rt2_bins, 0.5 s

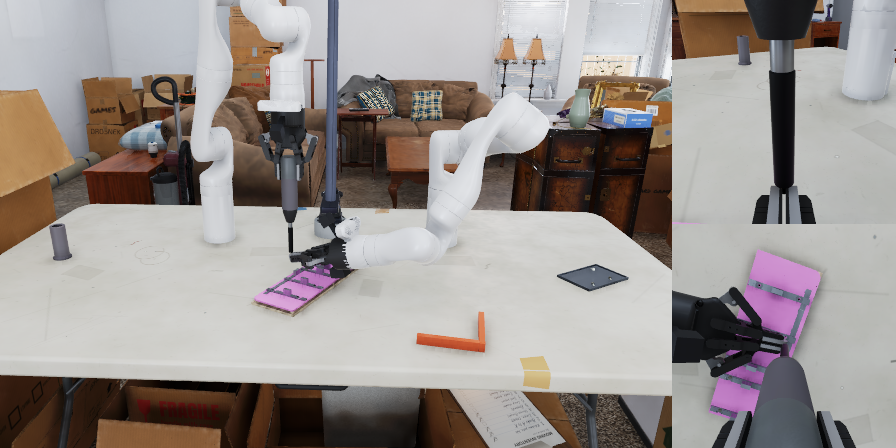R 379 -72 293, -1 0 -100, -15 -99 0, 38. L 389 -51 83, -40 -88 -26, -91 42 0, 2. Camera 1581 91 585, -94 -4 -33, -5 100 0

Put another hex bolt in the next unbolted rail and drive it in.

0 128 128 128 128 128 128 170 128 128 128 128 128 128 205
